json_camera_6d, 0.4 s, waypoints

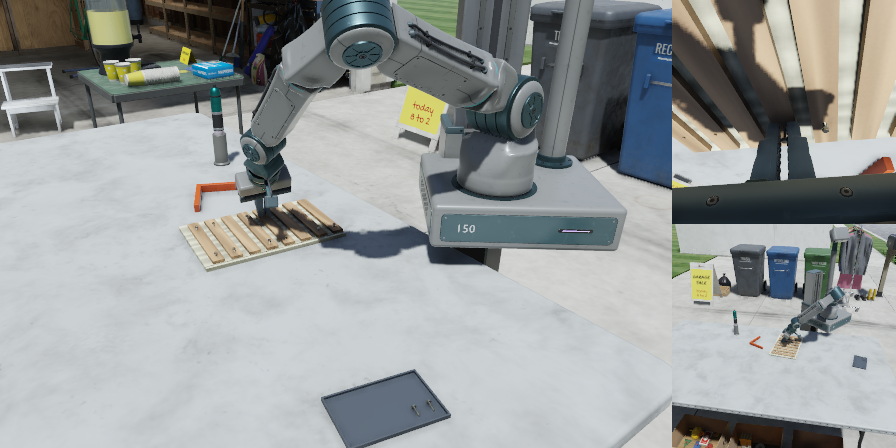R -164 -33 1239, -11 56 82, -93 23 -28, 6. Base. Camera 556, 0 -90 -44
{"arm": {"position": [-0.164, -0.033, 1.239], "rotation": [0.342, 0.796, -0.499, -0.933, 0.226, -0.278], "gripper": 0.006}, "base": [0.000, 0.000, 0.000]}

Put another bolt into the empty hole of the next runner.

{"arm": {"position": [-0.164, -0.030, 1.239], "rotation": [0.343, 0.794, -0.502, -0.933, 0.226, -0.279], "gripper": 0.000}, "base": [0.000, 0.000, 0.000]}
